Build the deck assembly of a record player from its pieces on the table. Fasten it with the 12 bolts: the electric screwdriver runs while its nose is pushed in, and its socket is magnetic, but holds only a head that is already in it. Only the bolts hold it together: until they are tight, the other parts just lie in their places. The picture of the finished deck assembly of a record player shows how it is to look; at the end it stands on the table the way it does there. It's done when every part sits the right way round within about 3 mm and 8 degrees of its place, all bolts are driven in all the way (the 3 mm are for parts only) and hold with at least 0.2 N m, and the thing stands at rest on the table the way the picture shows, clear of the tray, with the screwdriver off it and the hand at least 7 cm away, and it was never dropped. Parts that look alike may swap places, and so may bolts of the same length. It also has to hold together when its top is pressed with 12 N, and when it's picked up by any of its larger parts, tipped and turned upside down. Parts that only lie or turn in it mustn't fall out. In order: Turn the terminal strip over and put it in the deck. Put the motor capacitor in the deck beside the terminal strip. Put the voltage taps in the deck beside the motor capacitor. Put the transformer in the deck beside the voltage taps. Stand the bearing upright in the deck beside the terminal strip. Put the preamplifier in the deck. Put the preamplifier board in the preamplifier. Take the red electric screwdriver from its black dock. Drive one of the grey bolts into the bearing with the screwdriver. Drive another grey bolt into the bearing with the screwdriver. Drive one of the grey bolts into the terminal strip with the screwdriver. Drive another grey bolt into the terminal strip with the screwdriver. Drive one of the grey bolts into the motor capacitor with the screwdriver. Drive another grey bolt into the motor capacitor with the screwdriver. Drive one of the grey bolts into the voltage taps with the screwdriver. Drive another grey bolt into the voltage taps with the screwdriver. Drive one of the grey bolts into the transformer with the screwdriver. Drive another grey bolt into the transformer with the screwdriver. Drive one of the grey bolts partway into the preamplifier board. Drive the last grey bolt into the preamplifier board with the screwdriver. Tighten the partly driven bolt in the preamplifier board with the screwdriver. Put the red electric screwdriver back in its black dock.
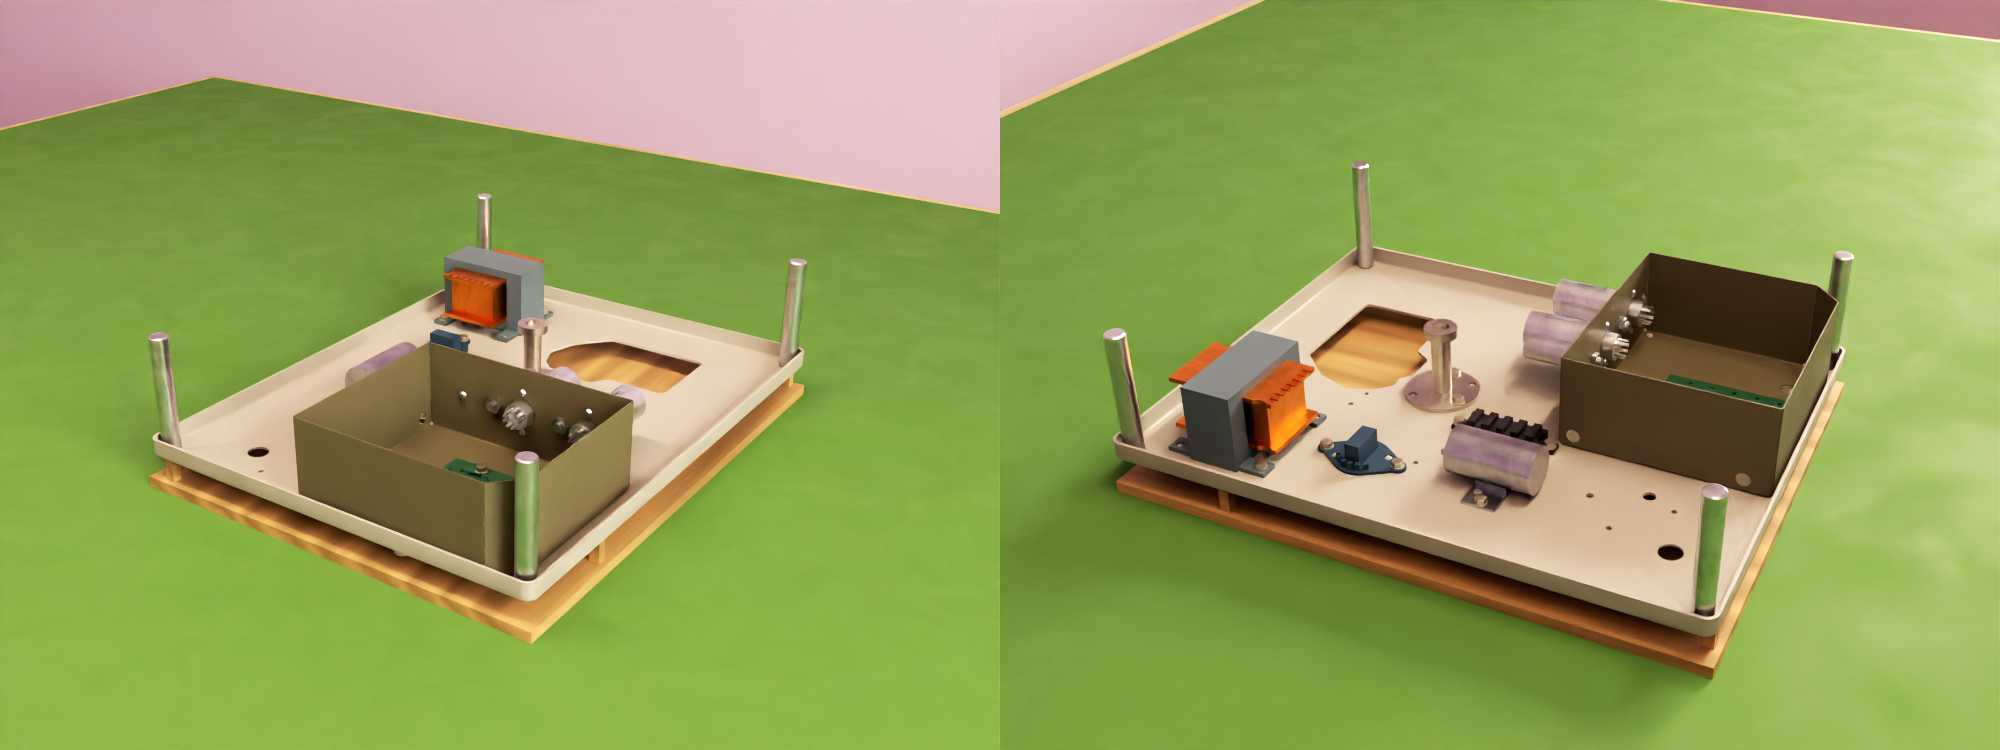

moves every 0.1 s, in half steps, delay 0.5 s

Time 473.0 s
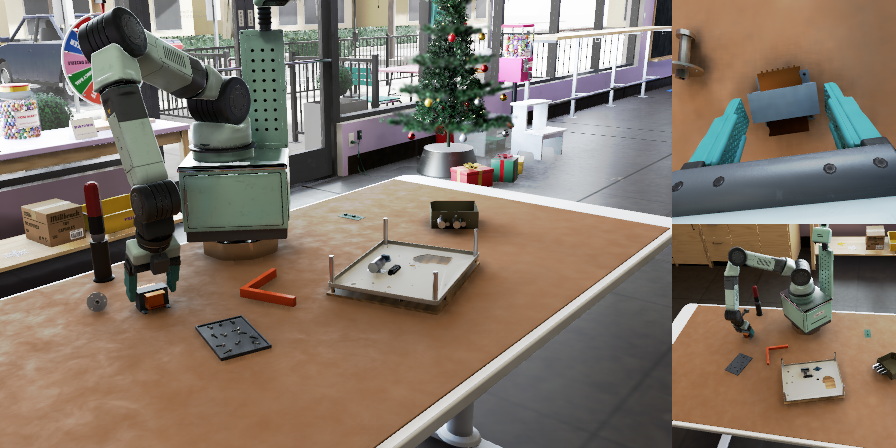C517 R401636569478592532583500557075e392510582

R501500498500500500460
R501500498500500500460
R500500500500500500460
R500500500500500500490
R500500500500500500490
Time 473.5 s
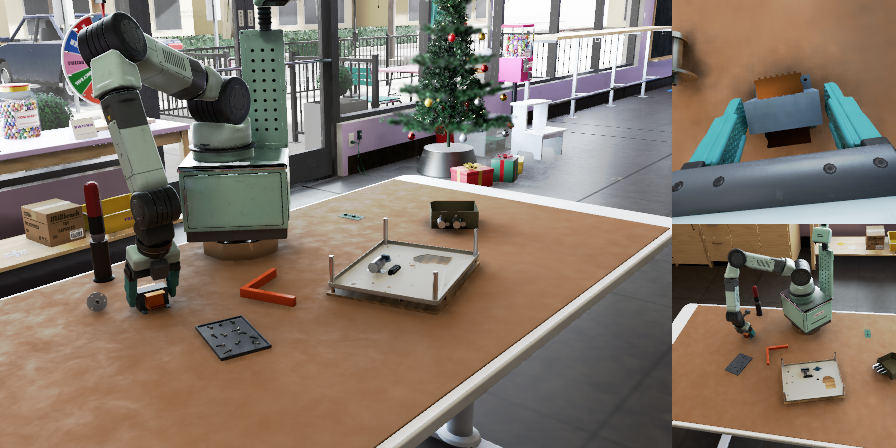C517 R400639570478592532582500557075e392511581

R500500500500500500490
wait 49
R500490500501498498500
R502474501499494498500
R515458500497486495500e497464520
R538448498498474493500
R558448500497466489500
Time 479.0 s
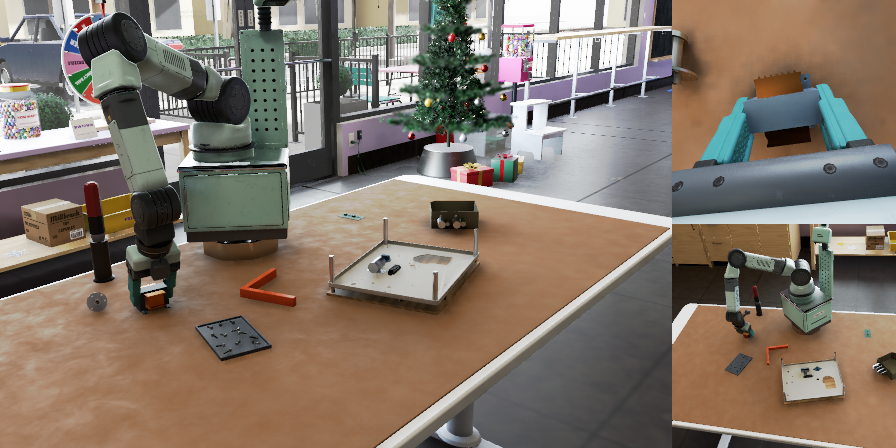C517 R400639570478592532582500557061e392511581

R572456503497464489500
R581464506496464491500
R589468508496464493500
R590472511498464493500e544480498
R596474514498464493500
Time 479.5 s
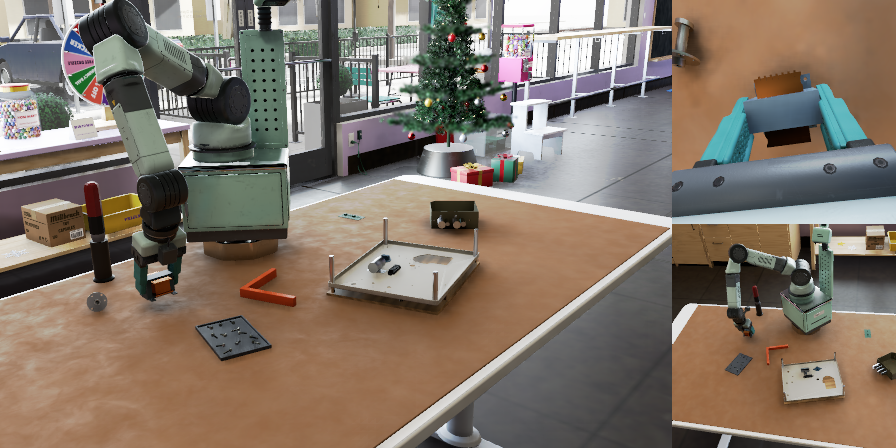C517 R405630570478594527574497567061e392505584

R599476517496464493500
R594478520496464493500
R593478524497462495500
R594478528497462497500e559490498
R595480531495464496500
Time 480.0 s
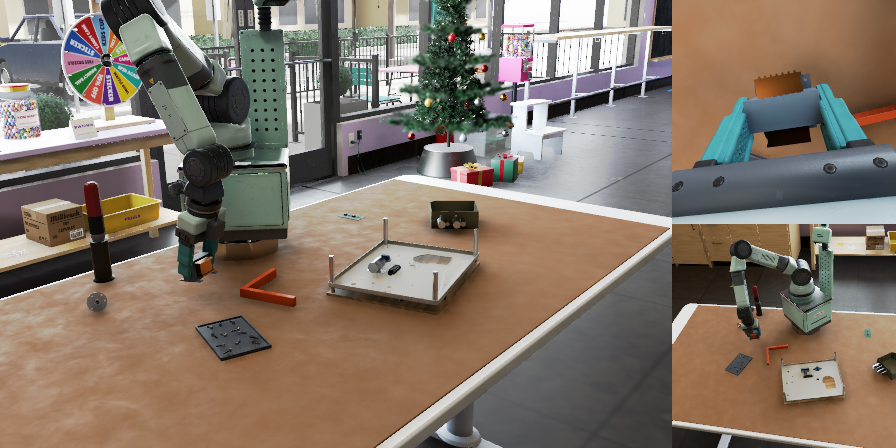C517 R427623572479596517548495588061e403497585

R599482534495464496500
R598484535497462497500
R595486539496462499500
R592488542496462499500e574506504
R591488546496462501500
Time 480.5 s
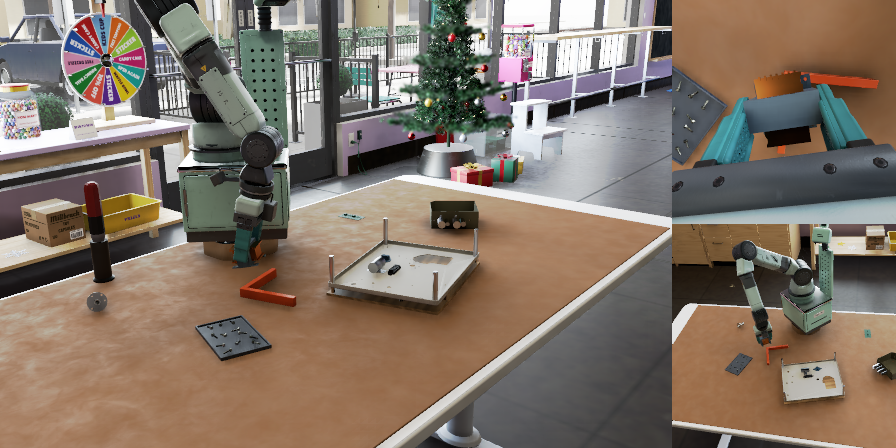C517 R452618578479598506516497599061e418493585

R590490550496462501500
R591492554495462503500
R584494555495464503500e581518514
R583494558495464503500
R581498560495464503500
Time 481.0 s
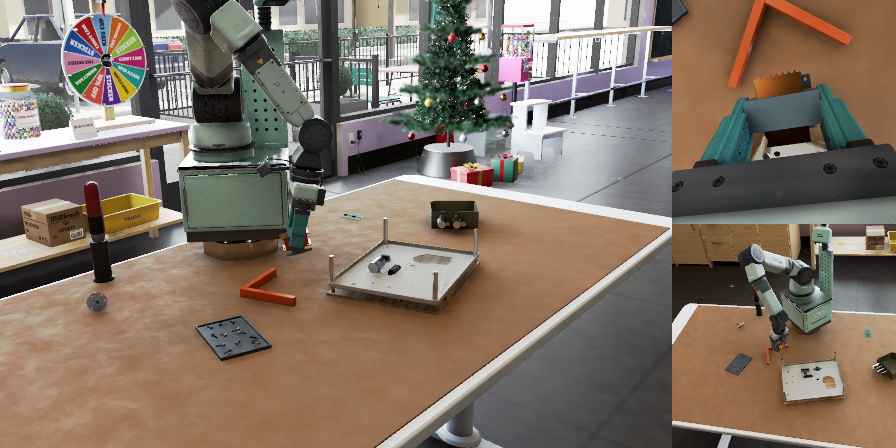C517 R477615587480598495482501598061e437492585

R576500563495462505500
R574502564496462507500
R573504568496462507500
R566508562494464507500
R561514563493464509500e576540540
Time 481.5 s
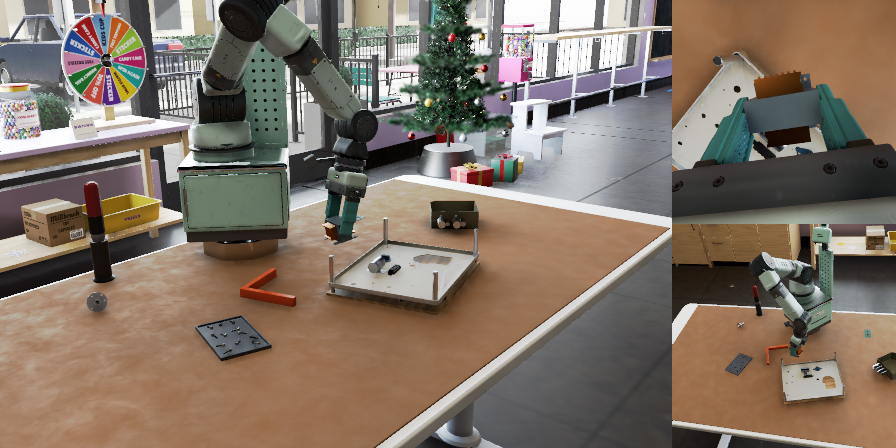C517 R500614602481597484450504586061e458496589

R558520560495464511500
R550526551495466509500
R539532540496472507500
R527542528496484505500
R517544519499492502500
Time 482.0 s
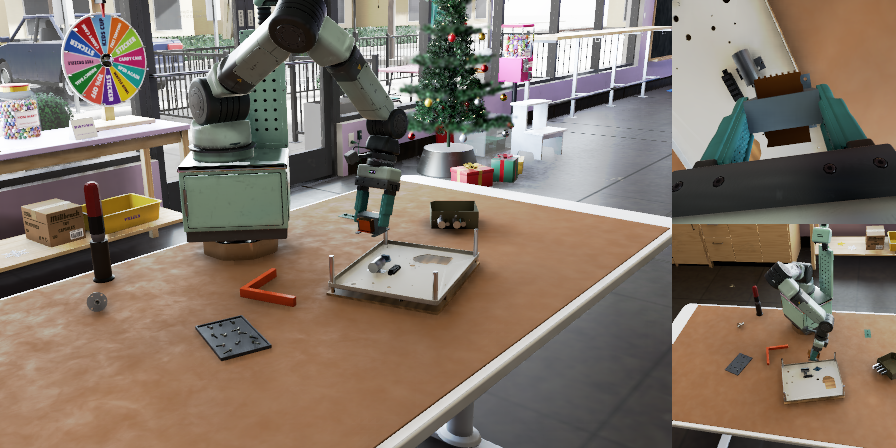C517 R518616618482595473424504565061e480502598

R513540514500498500500
R509528511
hold
hold
R500496500
